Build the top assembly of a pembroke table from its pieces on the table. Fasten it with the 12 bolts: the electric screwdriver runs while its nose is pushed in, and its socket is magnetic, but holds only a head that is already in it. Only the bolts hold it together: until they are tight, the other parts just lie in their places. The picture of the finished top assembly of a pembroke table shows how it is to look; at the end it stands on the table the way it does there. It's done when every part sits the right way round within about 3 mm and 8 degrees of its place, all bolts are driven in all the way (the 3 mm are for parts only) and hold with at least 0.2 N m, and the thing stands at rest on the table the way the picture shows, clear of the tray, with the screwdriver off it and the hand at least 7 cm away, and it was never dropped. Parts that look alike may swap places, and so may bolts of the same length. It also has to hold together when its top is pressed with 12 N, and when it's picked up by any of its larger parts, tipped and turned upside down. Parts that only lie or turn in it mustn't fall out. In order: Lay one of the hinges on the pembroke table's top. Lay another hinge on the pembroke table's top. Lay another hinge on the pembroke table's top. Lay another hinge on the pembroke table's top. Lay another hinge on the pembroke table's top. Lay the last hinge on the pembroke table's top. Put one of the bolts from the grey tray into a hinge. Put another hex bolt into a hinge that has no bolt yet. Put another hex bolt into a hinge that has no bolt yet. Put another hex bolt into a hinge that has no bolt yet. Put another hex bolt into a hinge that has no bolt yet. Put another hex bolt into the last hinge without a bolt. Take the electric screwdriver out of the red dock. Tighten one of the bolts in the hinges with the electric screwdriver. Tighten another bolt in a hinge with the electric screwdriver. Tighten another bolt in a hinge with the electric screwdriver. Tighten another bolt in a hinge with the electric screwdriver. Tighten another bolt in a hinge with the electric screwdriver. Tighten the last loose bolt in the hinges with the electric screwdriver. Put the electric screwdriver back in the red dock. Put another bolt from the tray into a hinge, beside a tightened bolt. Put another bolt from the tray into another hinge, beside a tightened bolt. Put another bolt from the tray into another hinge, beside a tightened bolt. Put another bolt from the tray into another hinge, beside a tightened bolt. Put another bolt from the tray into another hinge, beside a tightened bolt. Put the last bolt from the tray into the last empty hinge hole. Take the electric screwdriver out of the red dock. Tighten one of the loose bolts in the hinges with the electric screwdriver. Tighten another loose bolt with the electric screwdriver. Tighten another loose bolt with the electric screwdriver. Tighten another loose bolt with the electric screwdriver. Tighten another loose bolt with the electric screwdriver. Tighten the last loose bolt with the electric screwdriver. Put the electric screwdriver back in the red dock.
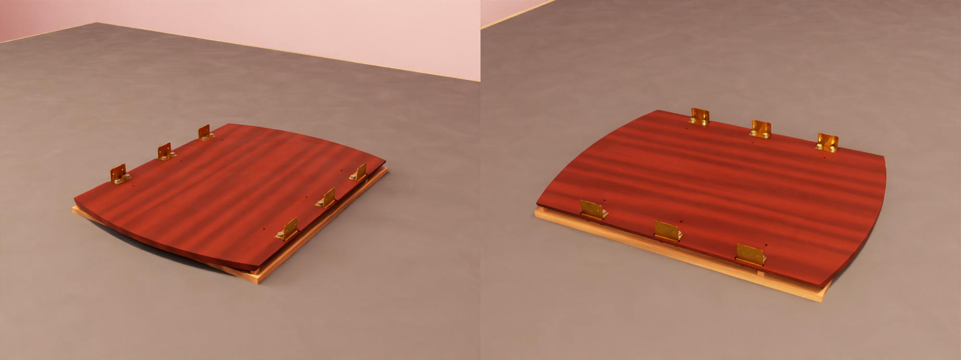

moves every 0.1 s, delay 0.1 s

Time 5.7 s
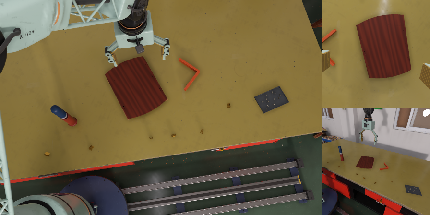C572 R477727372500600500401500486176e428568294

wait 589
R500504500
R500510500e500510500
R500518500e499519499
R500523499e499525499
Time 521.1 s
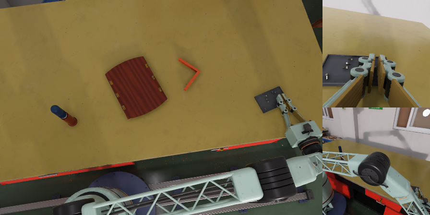C572 R648801355478527594597500523006e580700256

R481493506498494496500
R470497509498491493500
R462498511497488491500
R457498511496486490500
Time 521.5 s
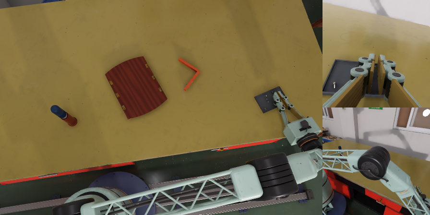C572 R639798358473530591595492531006e576691260

R454497512495485490500
R453496512495484489500
R453496512495484489500
R452497512495484489500
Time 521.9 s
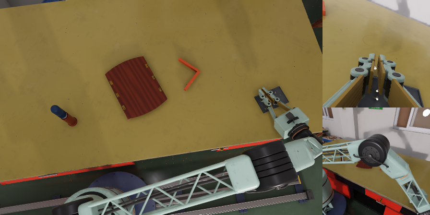C572 R622797362463539585587481546006e572682266

R453497511494485489500
R454497511494485489500
R455497511495485489500
R455498512495484490500
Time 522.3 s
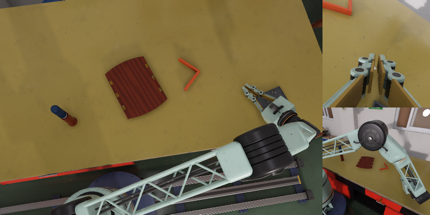C572 R600795367454552573570470565006e561665277

R455497513495485490500
R455498513495485489500
R454498512495485489500
R453499512495486489500
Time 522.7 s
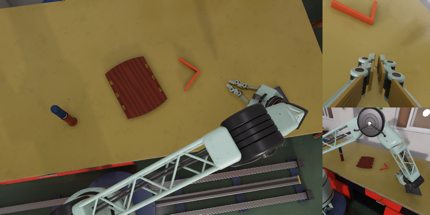C572 R581795372450563560550464579006e550654287

R453499512495486489500
R454499513495486489500
R455498513495486489500
R454498512495486489500
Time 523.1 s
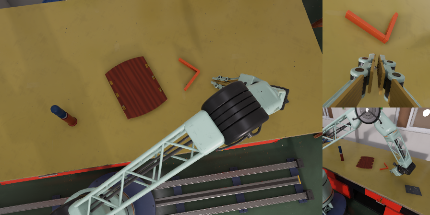C572 R564794377451572549531463587006e540645294

R454497511495486489500
R455498511495486489500
R455499511495486489500
R454499511496486489500
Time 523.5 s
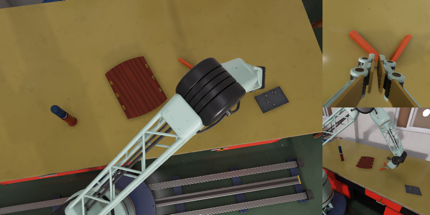C572 R545794382455582535507465593006e524635304

R453498511496487489500
R453497511496487489500
R454498510495487489500
R454499510495486489500
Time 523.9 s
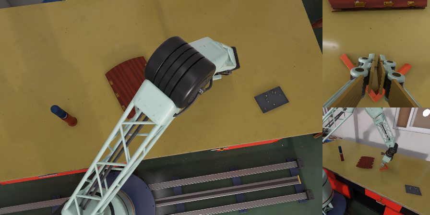C572 R526793387464590523484470594006e506626312

R453499512496486489500
R453499513496487489500
R453499512496487490500
R453499510496487490500
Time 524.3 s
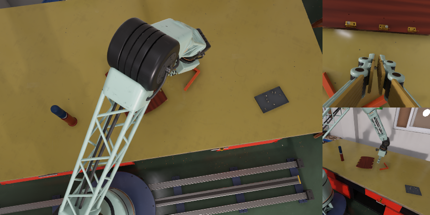C572 R507793392475596511462480590006e487620319

R452500510496487489500
R453501510497488489500
R456499510497488490500
R463499509497490492500
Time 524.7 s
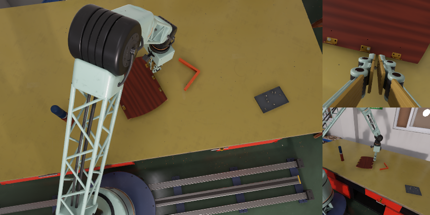C572 R487793396490599503443492582006e467617325

R475503507498493495500
R487507505499496498500
R497511503
R502511502
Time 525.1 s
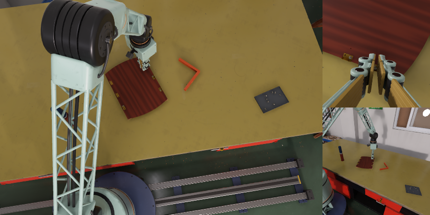C572 R476794399499600499434500575006e456617330

R503508501
R502504501
hold
hold
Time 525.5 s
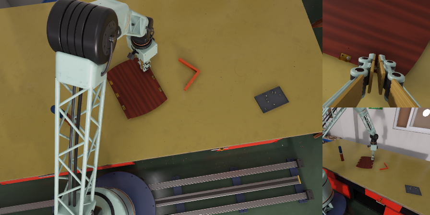C572 R476797400498600499434500575006e457619332

hold
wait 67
R501501501
R502501501
R502501501
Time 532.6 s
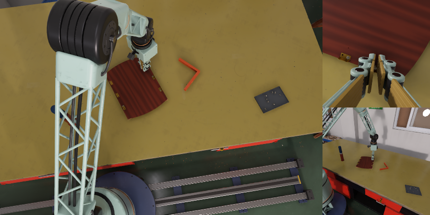C572 R477797400498600499434500575006e457619332

R501500500
R500500500500500499500
hold
R500500500
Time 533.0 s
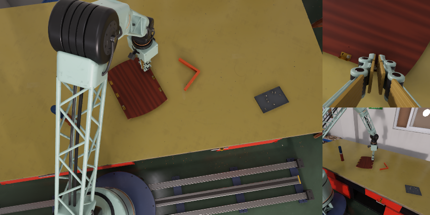C572 R477798400498600499434500575006e458619332

hold
hold
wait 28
R500500500499500501500
R500501500
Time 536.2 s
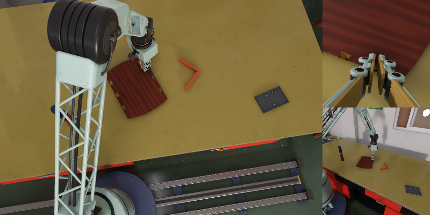C572 R477798400499600499434500575006e457619332

R500502500
R500503500
R500504500
R500505500
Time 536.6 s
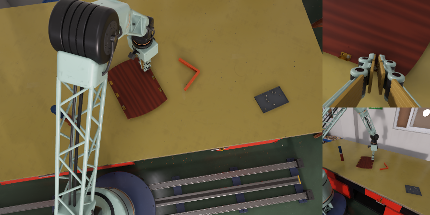C572 R477798400498600498434500575006e458620333

hold
R500506500
hold
hold
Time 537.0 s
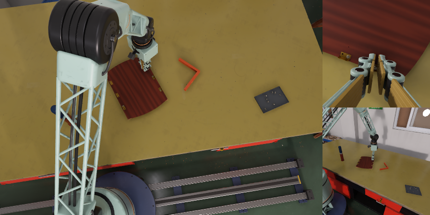C572 R477798400498600498434500575006e458620333

R500504499
hold
hold
hold
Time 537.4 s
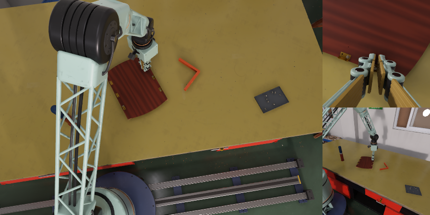C572 R477799400498600499434500575006e458620333

hold
hold
hold
hold
hold
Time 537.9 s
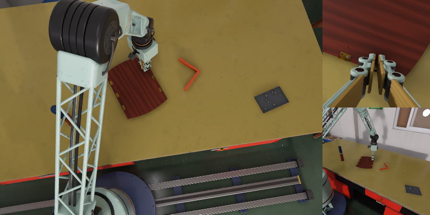C572 R477798400498600499434500575006e458620333

hold
hold
hold
hold
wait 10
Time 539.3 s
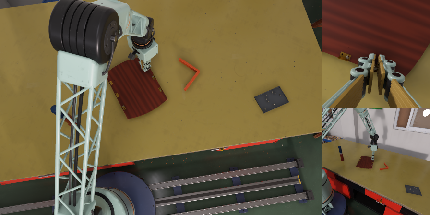C572 R477798400498600499434500575006e458620333

hold
hold
hold
hold
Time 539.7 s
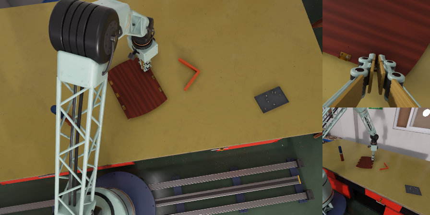C572 R477798400498600499434500575006e458620333

hold
hold
hold
hold
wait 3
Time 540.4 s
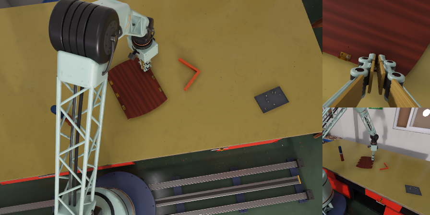C572 R477798400498600499434500575006e458620333

hold
hold
hold
hold
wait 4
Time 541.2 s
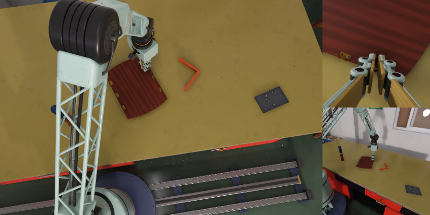C572 R477798400498600499434500575006e458620333

hold
hold
hold
hold
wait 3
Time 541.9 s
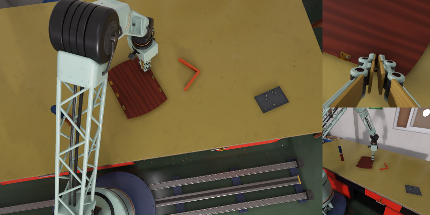C572 R477798400498600499434500575006e458620333

hold
hold
hold
hold
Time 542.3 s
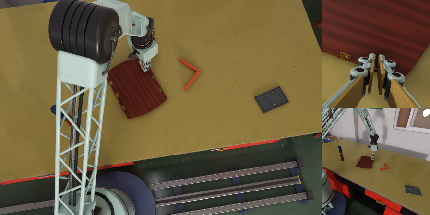C572 R477798400498600499434500575006e458620333

R500503500500503500500
R500502500500504500500
R500503500
R500503499499501501500
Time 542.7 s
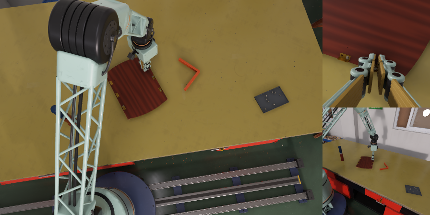C572 R477799400499600499437500577006e457620333

R500504499
R500505499
hold
hold
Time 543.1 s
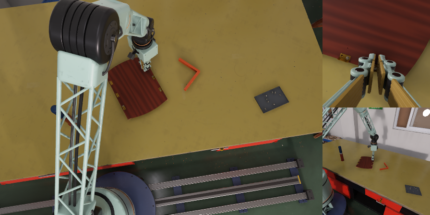C572 R477799400499600499437500578006e458620333

hold
hold
hold
hold
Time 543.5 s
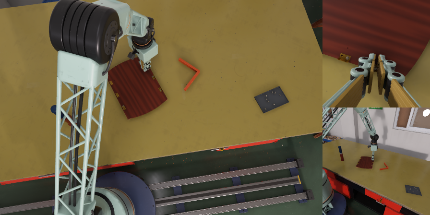C572 R477799400498600499437500578006e458620333

hold
hold
hold
hold
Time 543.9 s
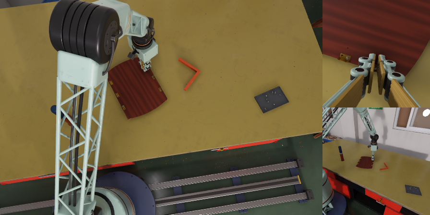C572 R477799400498600499437500578006e458620333

hold
hold
hold
hold
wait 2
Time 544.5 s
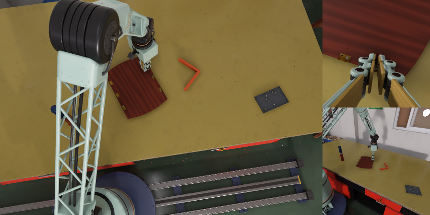C572 R477799400498600499437500578006e458620333

hold
hold
hold
hold
hold
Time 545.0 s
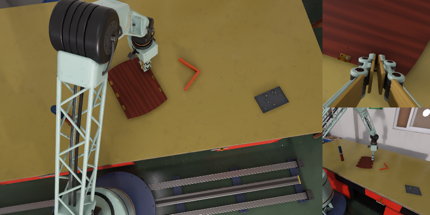C572 R477799400498600499437500578006e458620333

hold
hold
hold
hold
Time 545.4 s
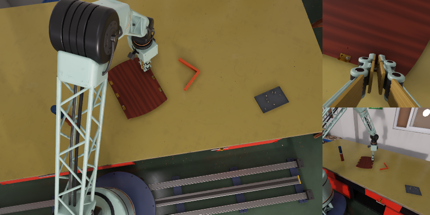C572 R477799400498600499437500578006e458620333

hold
hold
hold
hold
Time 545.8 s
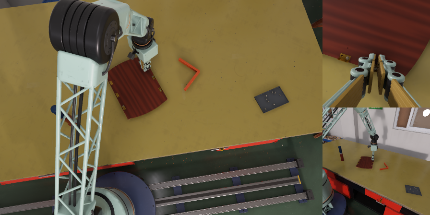C572 R477799400498600499437500578006e458620333

hold
hold
hold
hold
hold
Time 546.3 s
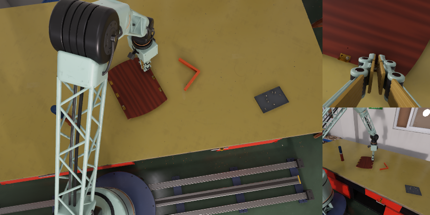C572 R477799400498600499437500578006e458620333

hold
hold
hold
hold
hold
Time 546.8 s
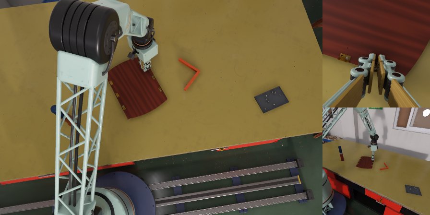C572 R477799400498600499437500578006e458620333

hold
hold
hold
hold
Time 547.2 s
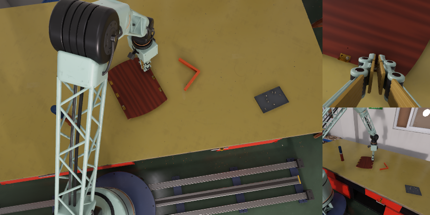C572 R477799400498600499437500578006e458620333

hold
hold
hold
hold
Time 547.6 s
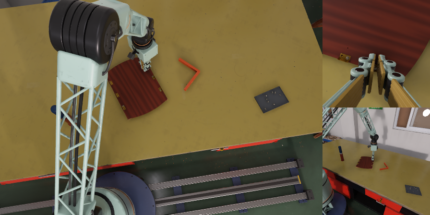C572 R477799400498600499437500578006e458620333

hold
hold
hold
hold
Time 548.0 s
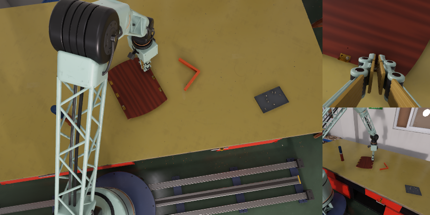C572 R477799400498600499437500578006e458620333

R500504500499502501500
R500503500499504501500
R500503500499503501500
R500504499
R500505499
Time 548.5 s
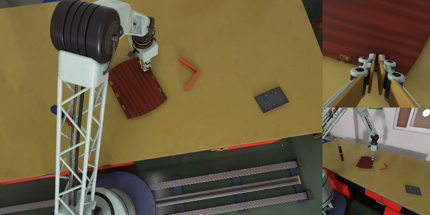C572 R477799401497600498440500580006e458621333

hold
hold
R500506499
hold
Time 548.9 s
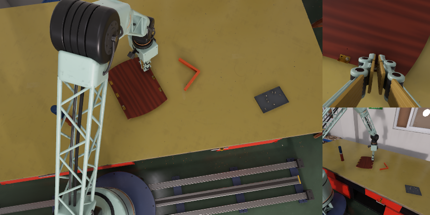C572 R477799401498600498440500580006e458621333

hold
hold
hold
hold
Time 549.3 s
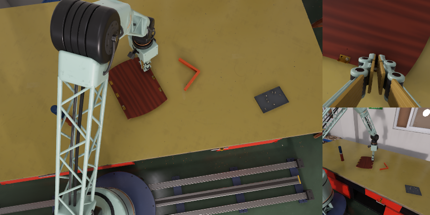C572 R477799400497600498440500580006e458621333

hold
hold
hold
hold
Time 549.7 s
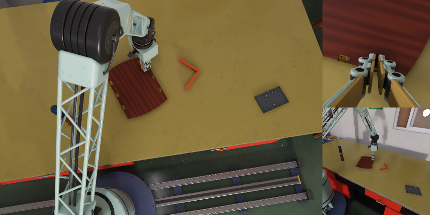C572 R477799400498600498440500580006e458621333

hold
hold
hold
hold
hold
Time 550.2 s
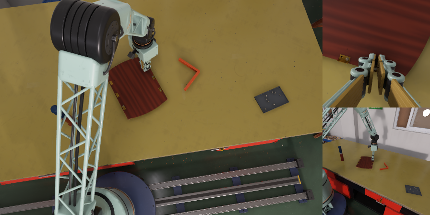C572 R477799400498600498440500580006e458621333

hold
hold
hold
hold
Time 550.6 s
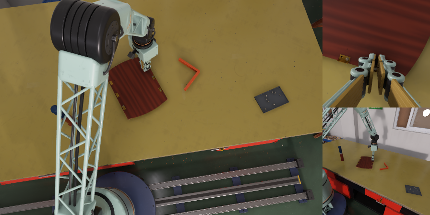C572 R477799400498600498440500580006e458621333

hold
hold
hold
hold
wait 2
